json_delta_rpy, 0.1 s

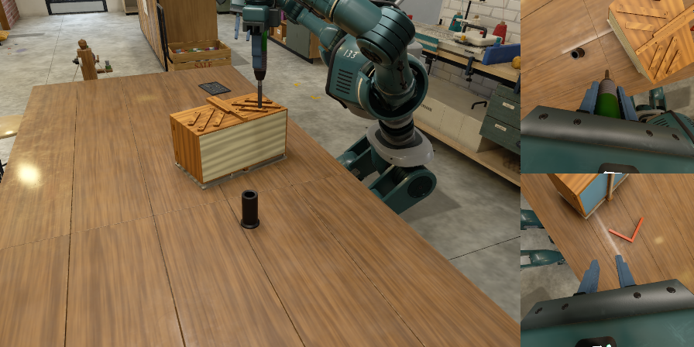R 414 -261 1061, 18 38 -91, 98 -7 17, 30. L 410 271 1125, 0 0 -100, -34 -94 0, 31. Base. Camera 504 1152 1373, -9 -84 -53, -99 11 0

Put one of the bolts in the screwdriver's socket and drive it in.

{"left": {"grip": 0.01}, "base": {"forward": 0.0, "left": -11.1, "turn_left": 0.0}}
